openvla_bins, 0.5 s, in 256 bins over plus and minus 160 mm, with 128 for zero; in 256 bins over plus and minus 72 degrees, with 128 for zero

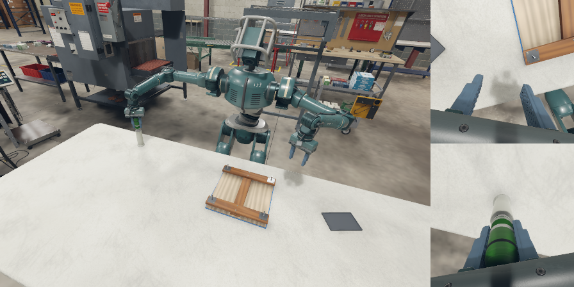R -501 -113 1346, -4 83 56, -99 6 -16, 31. L 388 76 986, -4 82 57, -64 -46 62, 56. Base. Camera 1595, 4 -82 -56

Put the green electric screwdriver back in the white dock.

128 128 129 128 128 128 129 128 128 128 128 128 128 129 128 128 128
